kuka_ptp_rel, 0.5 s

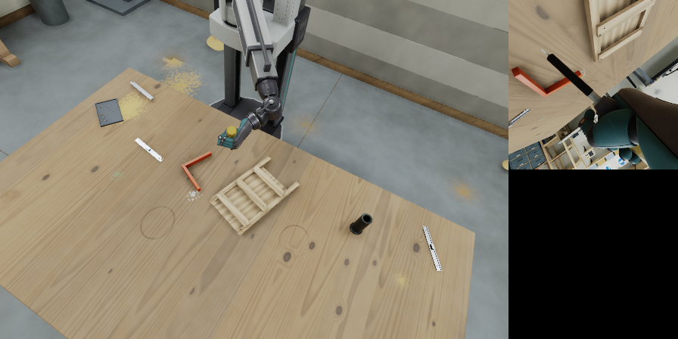R joints -43 76 98 -73 -69 -13, 627 245 178, 43 -90 -8, 77 41 -48, 0, tips 36 65 102, 19 31 74, 5 29 74, -9 26 68, -20 27 67. Torso joints 660. Base. Camera 1124 621 943, -50 -21 -84, -49 87 7

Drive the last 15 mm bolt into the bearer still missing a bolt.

PTP_REL {A1 -7.20, A2 -2.20, A3 35.2, A4 -8.40, A5 -4.74, A6 19.41}
SET_index({index_x -1.0, index_y -0.2, index_z -0.8})
SET_little({little_x 0.8, little_y 0.8, little_z -1.0})
